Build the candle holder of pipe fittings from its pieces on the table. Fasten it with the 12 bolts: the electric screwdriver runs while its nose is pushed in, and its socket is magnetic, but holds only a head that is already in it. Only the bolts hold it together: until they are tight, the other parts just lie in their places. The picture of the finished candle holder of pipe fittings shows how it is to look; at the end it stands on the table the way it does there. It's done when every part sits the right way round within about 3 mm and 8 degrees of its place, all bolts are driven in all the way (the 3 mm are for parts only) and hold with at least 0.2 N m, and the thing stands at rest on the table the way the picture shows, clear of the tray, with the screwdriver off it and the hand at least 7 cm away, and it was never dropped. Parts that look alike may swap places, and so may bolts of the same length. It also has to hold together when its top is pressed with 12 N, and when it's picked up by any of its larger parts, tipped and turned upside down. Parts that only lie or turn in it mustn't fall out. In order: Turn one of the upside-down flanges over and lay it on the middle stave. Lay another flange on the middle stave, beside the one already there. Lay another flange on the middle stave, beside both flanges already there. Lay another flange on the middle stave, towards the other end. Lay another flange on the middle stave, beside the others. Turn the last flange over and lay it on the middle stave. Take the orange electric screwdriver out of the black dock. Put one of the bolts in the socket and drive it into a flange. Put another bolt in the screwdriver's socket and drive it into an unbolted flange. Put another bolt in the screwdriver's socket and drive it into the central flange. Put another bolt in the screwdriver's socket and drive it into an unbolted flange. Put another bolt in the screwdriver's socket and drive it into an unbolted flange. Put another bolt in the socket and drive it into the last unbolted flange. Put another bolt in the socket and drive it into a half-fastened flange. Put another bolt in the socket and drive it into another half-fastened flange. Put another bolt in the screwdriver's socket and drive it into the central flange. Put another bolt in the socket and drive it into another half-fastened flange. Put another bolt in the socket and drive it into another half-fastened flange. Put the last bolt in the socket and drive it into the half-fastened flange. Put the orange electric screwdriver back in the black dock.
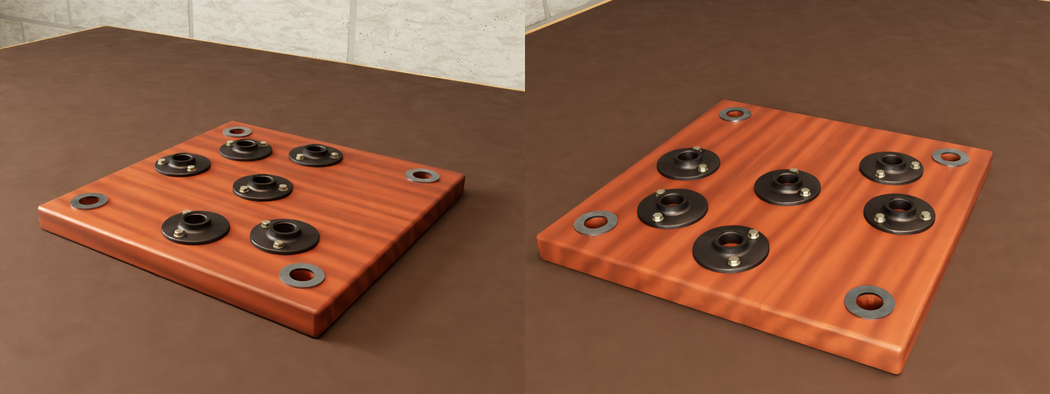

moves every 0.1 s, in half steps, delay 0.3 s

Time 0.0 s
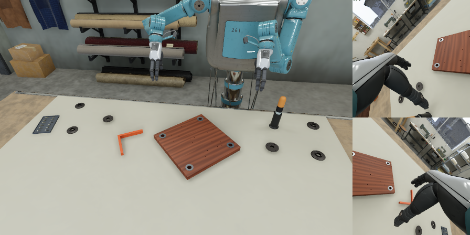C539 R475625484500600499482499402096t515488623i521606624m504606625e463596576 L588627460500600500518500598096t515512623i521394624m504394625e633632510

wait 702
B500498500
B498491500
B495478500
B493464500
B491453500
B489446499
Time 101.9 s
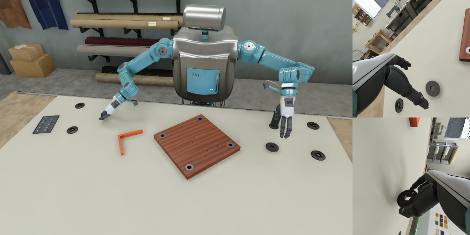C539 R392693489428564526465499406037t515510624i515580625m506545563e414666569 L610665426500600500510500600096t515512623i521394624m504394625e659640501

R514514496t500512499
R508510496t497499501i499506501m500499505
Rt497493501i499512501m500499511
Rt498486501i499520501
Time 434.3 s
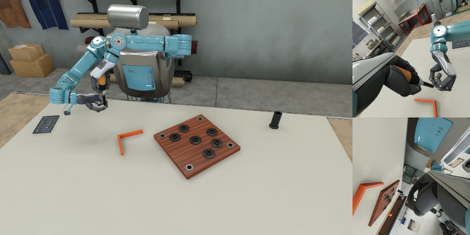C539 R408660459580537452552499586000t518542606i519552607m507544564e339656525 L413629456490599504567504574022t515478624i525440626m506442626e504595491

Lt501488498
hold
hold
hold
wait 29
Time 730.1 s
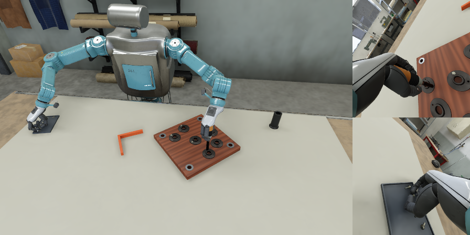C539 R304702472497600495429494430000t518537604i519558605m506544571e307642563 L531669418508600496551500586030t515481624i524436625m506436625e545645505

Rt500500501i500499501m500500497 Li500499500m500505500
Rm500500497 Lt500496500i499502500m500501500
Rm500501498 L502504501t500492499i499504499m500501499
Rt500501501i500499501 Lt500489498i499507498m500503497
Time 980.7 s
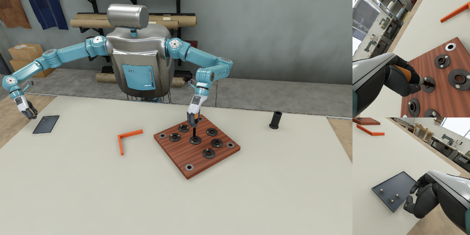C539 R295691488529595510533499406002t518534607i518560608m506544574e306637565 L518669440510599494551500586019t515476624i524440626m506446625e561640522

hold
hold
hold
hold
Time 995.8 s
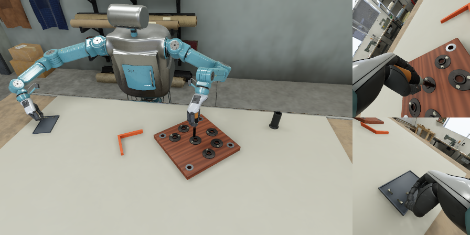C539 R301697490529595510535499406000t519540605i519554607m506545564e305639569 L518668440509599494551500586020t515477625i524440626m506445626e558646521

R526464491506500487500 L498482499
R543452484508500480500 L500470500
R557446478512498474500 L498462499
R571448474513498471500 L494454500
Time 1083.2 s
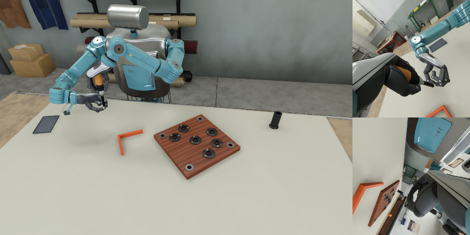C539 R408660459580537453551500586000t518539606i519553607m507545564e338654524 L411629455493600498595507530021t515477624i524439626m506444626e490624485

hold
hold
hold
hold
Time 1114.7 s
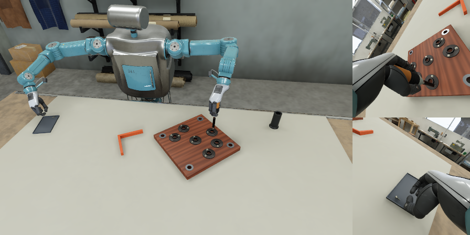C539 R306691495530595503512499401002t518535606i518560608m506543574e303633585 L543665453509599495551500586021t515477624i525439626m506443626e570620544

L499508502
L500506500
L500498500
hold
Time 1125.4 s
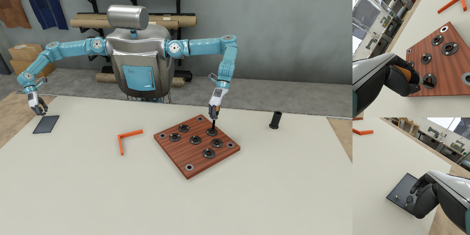C539 R306691495530595503512499401002t518535606i518560608m506543574e303633585 L543670453509599495550500586018t514476624i524439626m506446625e570618544

hold
hold
hold
hold
hold
hold
hold
hold
hold
hold
hold
hold
Li497517493
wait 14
Lt502472491
hold
hold
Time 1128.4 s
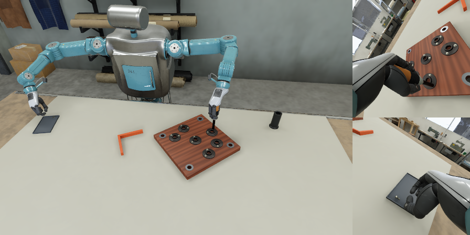C539 R306691495530595503512499401002t518535606i518560608m506543574e303633585 L543670453509599495550500586018t514476624i524440626m506446625e570618544

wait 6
L502516501t502475492i497516494m500504498
R503502499 Lt501488498i499507498m500502500
R504506499 Lt500501500i500499500m500499500
R511514499500502500500
R519524500500504500500 Lt500501500i500498500m500498500
R522530503500506500500 L499514502t500501500i500498500m500497500
R522530503 L499510502t500503499i500496499m500495500
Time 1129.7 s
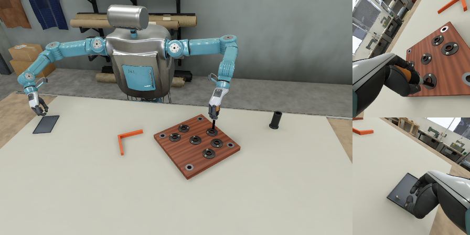C539 R306692495530595502512499401002t518535606i518560608m506543574e303633585 L543670453509599494550500586021t514478624i525439626m506445625e570618544

R514526502500502500500 L499508502t500506500i499491500m500484500
R508522500500502500500 L500506500502500501500t501504500i499493500m500484500
R504520499 L500506500m501490500
R503516499 L499504502504500501500t501500500
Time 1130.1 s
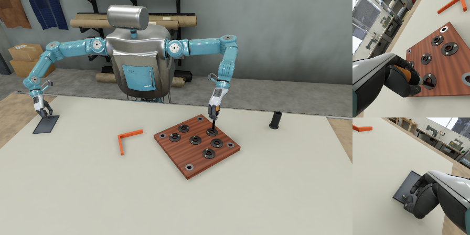C539 R311698495531595501509499400002t518535606i518560608m506543574e303633586 L543669453509599495551500586027t514480624i524436626m505441625e570618545

R500512500 Lt501499500m501501500
L500504500t500498500m500501500
Rt499499502
Rt499498502 L500506500
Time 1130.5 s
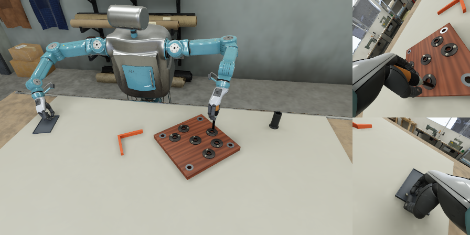C539 R311701495531595501508499400001t518536605i518560608m506543574e303635585 L543669454508600496550499586039t515483624i524430626m506429625e570618544

Rt499499503i500499500 Lt500498500i500503499m500501500
Rt499500501i500499499 Lt500499500i500507499m500505500
Rt500502500i501497498m500500498
Rt500504498i501495497m500500497 Lm500505500
Ri501495498m500500497 Li500504500m500505500
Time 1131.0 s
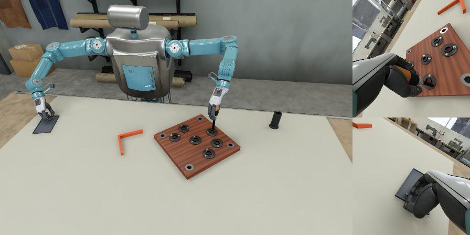C539 R311701495530595501508499400000t519536605i518559608m506543574e303635585 L543669454508600496550499586036t515481624i524431625m506430625e570618544

Rm500500497 Li500504500m500505500
Rt499502501m500500497 Lm500505500
Rm500500497 Li500499500m500505500
Rt499501501m500500497 Lm500505500
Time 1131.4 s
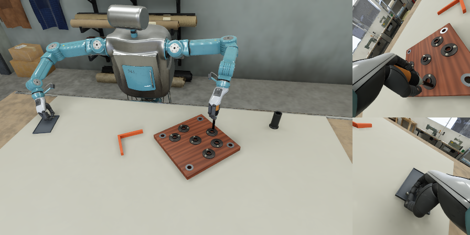C539 R311701495530595501508499400000t519539603i519555606m506543571e303635585 L543669454508600496550499586029t515481624i524437625m506436625e570618544

Rt499501500i500498500m500500497 Lm500505500
Rt499502500i500497500m500500497 Lt500497500i500501500m500501500
Rt499503499i500497499m500500497 Lt500493499i500503499m500502498
Ri501496498 Lt500489499i499505499m500503498
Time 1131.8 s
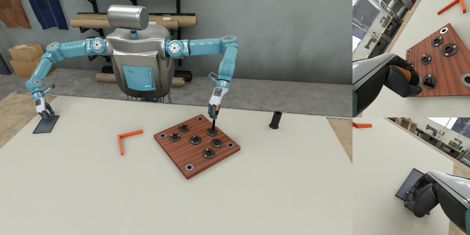C539 R311701495530595501508499400000t519540604i519555606m506544568e303635585 L543669454508600496550500586027t515481624i524437625m506442626e570618544

Rt500504499m500501498 Lt501489498m500505497
Li499504499
Lt501490499i499506499m499506498
Rm500501499
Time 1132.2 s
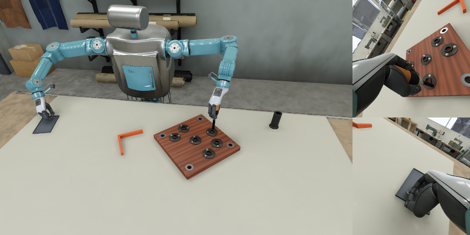C539 R311701495530595501508499400000t519540604i519555607m506544565e303635585 L543669454508600496550500586022t515477624i524438625m506442625e570618544

hold
Lt501490498
Rt500503499
R500504500i500496498
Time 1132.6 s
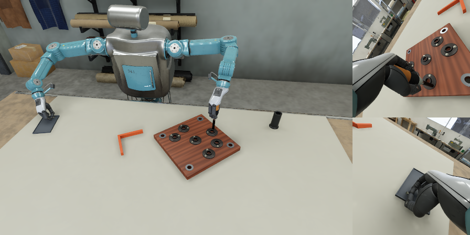C539 R311701495530595501508499400000t519540604i519555607m506545563e303635585 L543669454508600496550499586022t515477625i523439626m506443625e570618544

R500500500
R500492500t499502500i500497499
R500482500
R501476498
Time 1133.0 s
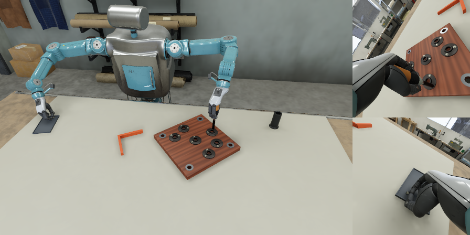C539 R311701495530595501508499400000t519540604i519555607m506545563e303635585 L543669454508600496550499586021t515477624i523439626m506443625e570618544

R501478498t500503499 Lt500490498
R500486500m500500501
R500494500
hold
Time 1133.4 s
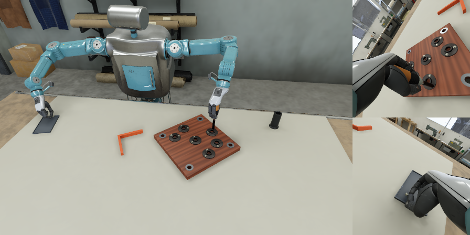C539 R311697495531595501508499400000t518539606i519555607m506545563e303633586 L543669454508600496550499586021t515477624i523439626m506443625e570618544

hold
hold
hold
Rm500499501
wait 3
Rt501503499
hold
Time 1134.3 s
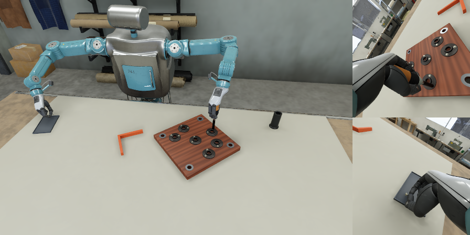C539 R311696495531595501508499400000t518540606i519555607m506544564e303633586 L543669454508600496550499586021t515477624i523439626m506443625e570618544

Rt501503498
hold
hold
hold
hold
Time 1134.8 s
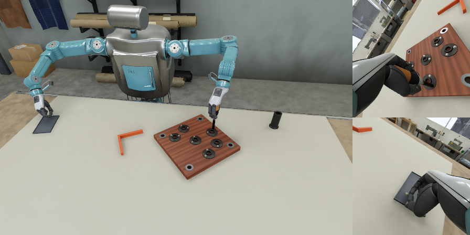C539 R311696495531595501508499400000t518540606i519555607m506544564e303633586 L543669454508600496550499586021t515477624i523439626m506443625e570618544

hold
hold
hold
Lm500504498
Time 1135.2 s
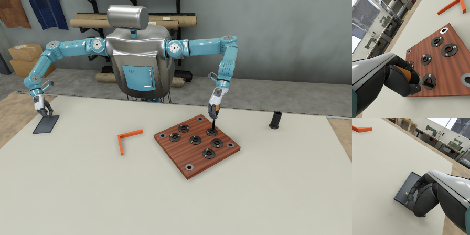C539 R311696495531595501508499400000t518540606i519555607m506544564e303633586 L543669454508600496550499586021t515477624i523439626m506443625e570618544

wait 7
Rt501504498
hold
hold
hold
Rt500503498
hold
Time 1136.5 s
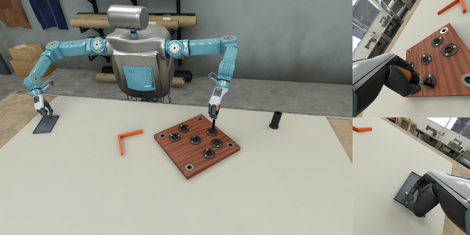C539 R311696495531595501508499400000t519540606i519555608m506544564e303633586 L543669454508600496550499586022t515477624i523439626m506443625e570618544

hold
hold
hold
hold
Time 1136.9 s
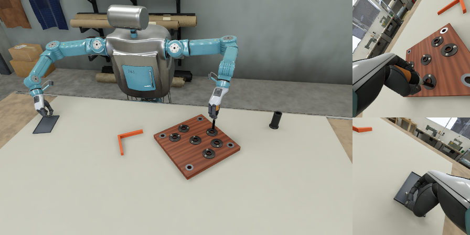C539 R311696495531595501508499400000t519540605i519555608m506544564e303633586 L543669454508600496550499586022t515477624i523439626m506443625e570618544

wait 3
R503496499
R504492499501500498500 L499504502
R512480495502498492500 L499500502
R523464488504498487500 L499494502
R539452481507496479500 L500482500
R554444475509494471500 L500468500
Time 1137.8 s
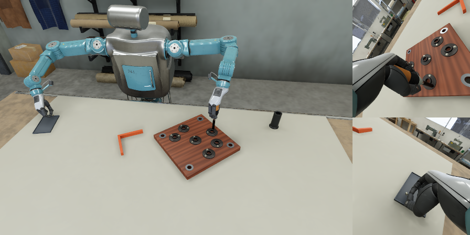C539 R312695495531595501508499400000t519540605i519555608m506544564e303632586 L543669454508600496550499586022t515477624i523439626m506443625e570618544

R568446469508492467500 L497454501
R580454464509492465500 L494452500
R587462462509492463500 L480452498500502500500
R590468461509492463500e516534442 L461454498500504500500
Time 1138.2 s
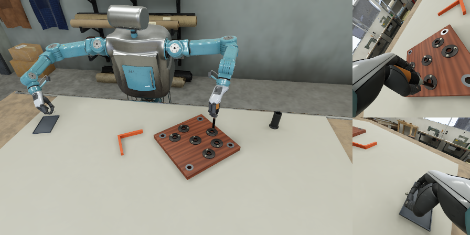C539 R320685492545589507511502401000t519540605i519555608m506544564e303636582 L543665454508600496551499586022t515477624i523439626m506442625e570618544

R590472461511492464500 L438456497500504500500i500506498
R592472462511494464500 L420458496500504500500
R592474460509494463500 L405460496499504502500
R592474462509492463500 L399456496499506502500
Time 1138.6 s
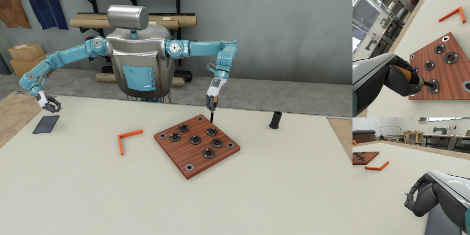C539 R339676484566573515518504402000t519540605i519555608m506544564e305644571 L538655454508600496552499585022t515477624i523439626m506442625e570623541

R594472462509492463500e532530443 L398458498500506500500
R594474462509494463500 L397460495500506500500
R594474462509494463500 L397462495499506502500
R595472463509494463500 L396460497499506502500
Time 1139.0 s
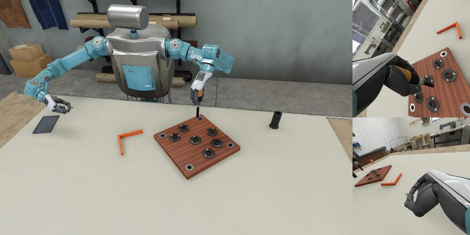C539 R359669475582551525525506403000t519540605i519555608m506544564e311651557 L519646453507600495555500584022t515477624i524439626m506443625e562638524

R595472463509494463500 L398460498499506502500e439478435
R595474463511494466500 L399460494499506502500e444462445
R594472462511494466500 L399460494499506502500e443456449
R592472462509494465500 L399462496497506501500i498506498e441454454
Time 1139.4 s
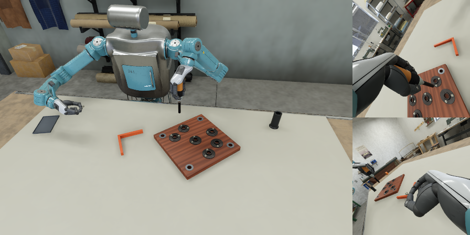C539 R380662467591525532532505405000t519540605i519555608m506544564e320658545 L497638453507600495558500581021t515477624i524439626m506443625e549639506

R578476466508494469500 L399462496497506501500
R563478473506496475500 L400460498499506502500t501490498
R543484484505498483500 L398460499499506502500m500504499e428450469
R523492493 L398458498499506502500
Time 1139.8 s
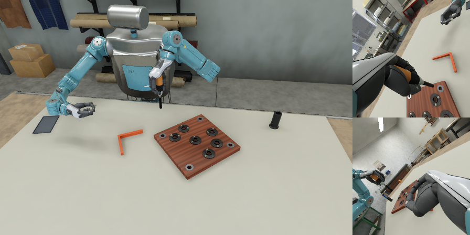C539 R400655459592498538538502408000t519540605i519555608m506544564e334664533 L475630452506600494562501579021t515477624i524439625m506443625e536630495

R509496499501500496500 L400456498497506501500e424450481
L401460496499506502500m500504498
L401460494499506502500
L401458496497506503500
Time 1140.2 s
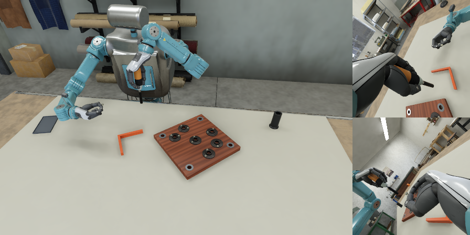C539 R410651455590485540541500409000t519540605i519555608m506544564e344666527 L453621451505600494565501576022t515477624i523439625m506443626e519620488

L400458498497506503500e417452505
Re496496501 L403462497497506501500e422442515
L415466497499506502500
L432470498
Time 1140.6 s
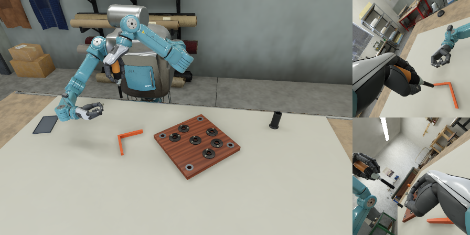C539 R410651454590484540541500409000t519540605i519555608m506544564e344667527 L432613451504600493568502573021t515477624i523439625m506443626e500610486

L455482496497502501500
L476490497
L492494500
hold
